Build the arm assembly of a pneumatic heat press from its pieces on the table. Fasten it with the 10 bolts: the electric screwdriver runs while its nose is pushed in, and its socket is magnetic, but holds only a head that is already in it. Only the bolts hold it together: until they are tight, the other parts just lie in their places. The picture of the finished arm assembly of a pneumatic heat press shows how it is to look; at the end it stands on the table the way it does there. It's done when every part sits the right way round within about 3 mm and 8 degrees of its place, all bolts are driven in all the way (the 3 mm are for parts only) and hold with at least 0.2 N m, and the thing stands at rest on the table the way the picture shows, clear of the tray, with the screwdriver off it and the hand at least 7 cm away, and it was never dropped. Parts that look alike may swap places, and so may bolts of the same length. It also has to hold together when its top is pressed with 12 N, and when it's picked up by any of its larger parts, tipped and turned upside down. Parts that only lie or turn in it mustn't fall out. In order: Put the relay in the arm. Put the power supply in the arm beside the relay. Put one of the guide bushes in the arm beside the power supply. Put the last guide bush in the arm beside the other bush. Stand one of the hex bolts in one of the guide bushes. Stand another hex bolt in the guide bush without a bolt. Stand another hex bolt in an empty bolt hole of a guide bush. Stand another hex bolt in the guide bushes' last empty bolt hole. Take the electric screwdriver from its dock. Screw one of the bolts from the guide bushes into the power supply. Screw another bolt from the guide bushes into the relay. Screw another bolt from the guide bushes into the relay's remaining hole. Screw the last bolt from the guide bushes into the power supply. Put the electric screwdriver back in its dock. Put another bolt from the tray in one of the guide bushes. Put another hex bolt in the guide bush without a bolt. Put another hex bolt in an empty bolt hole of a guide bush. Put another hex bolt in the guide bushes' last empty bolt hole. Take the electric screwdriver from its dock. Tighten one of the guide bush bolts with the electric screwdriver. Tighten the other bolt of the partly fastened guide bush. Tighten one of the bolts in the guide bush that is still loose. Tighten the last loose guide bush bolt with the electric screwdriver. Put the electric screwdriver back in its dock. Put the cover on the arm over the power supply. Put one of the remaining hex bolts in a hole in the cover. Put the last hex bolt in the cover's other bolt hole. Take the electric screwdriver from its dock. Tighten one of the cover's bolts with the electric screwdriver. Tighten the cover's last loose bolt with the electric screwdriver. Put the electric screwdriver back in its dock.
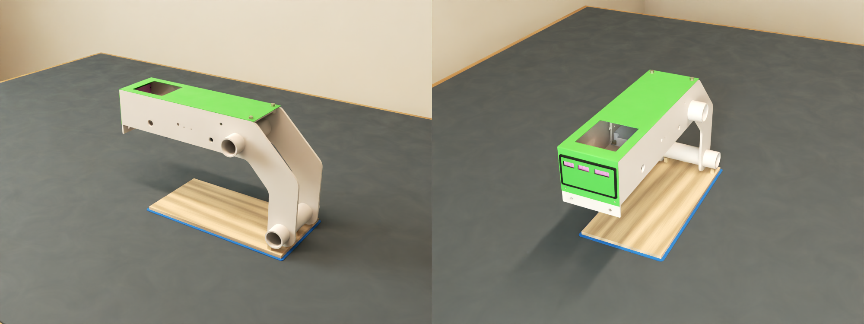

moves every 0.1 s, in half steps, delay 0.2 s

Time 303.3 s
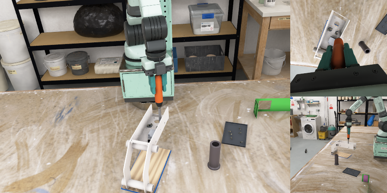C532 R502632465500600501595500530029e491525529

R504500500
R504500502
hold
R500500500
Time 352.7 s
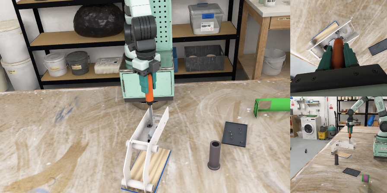C532 R494632468500600500570500572029e483523532

R496502500
R498502498
R498502496
R500502496
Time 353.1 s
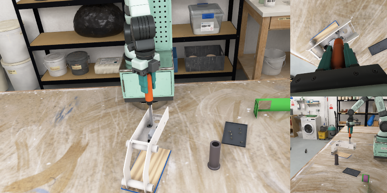C532 R493632468501600500570500572029e483523532

R502500496
R502500498
R502500500
R500500502498476498500
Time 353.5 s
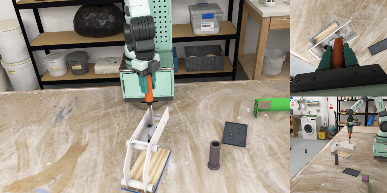C532 R493632468500600501570499572029e483524531

R500500502498438498500
R500500500498414500500
R502500500498408500500
R500500500500406500500
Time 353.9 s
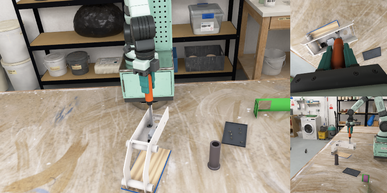C532 R493632468500600500538500593029e482523532

R500502500500406500500
R500502500500408498500
R500500500500436498500
R502500500500470500500
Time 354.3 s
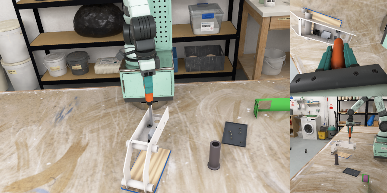C532 R493632468500600500471500596029e480524532

hold
hold
hold
R500498500
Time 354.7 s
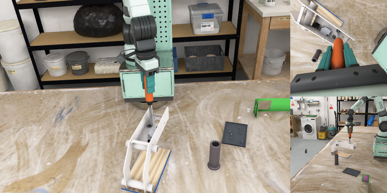C532 R494632468500600500458500591029e479524531

R500488500
R500476500500500498500
R500462500
R500460498
hold
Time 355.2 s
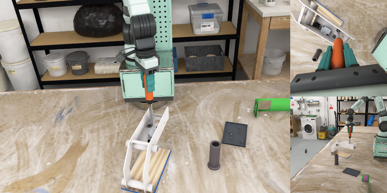C532 R494629468501600500458500591029e480523534

R500492500
hold
hold
hold
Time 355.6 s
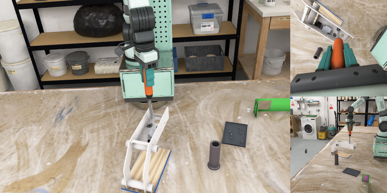C532 R494625468501600500458500591029e480522536

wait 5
R500500498500502500500
R500500498502506500500
R500498498502510500500
R500498498500514500500
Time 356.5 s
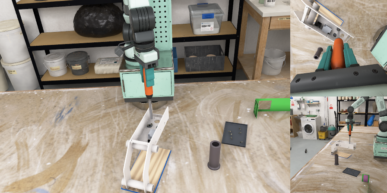C532 R494625468501600501460500592029e480522535

R500500500500520500500
R500500500500526500500
R500500500500530500500
R500500500500534500500
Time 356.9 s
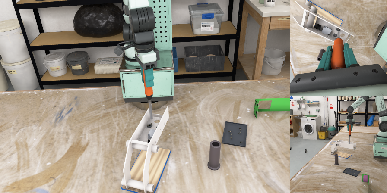C532 R494625468501600501474500596029e480522535

R500500502500540500500
R500500502500546500500
R500500500500550500500
R500500500500552500500
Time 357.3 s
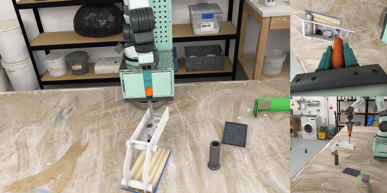C532 R494626468501600500503500600029e481522535

R500500500500556500500
R500502500500560500500
R500502502500564500500
R500502502500568500500
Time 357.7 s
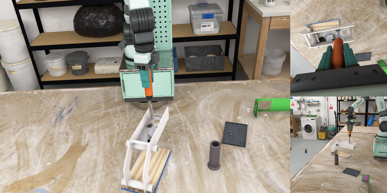C532 R494626468501600500543500590029e482522535

R500500500500570500500
R500502500500572500500
R500502500500576500500
R500502500500576500500
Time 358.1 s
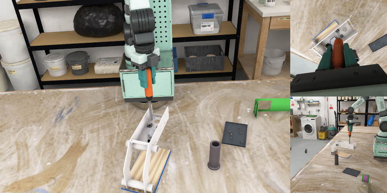C532 R494627468501600499582500557029e483522535

R500502500500578500500
R502502500500578500500
R500502500500580500500
R500502500500578500500
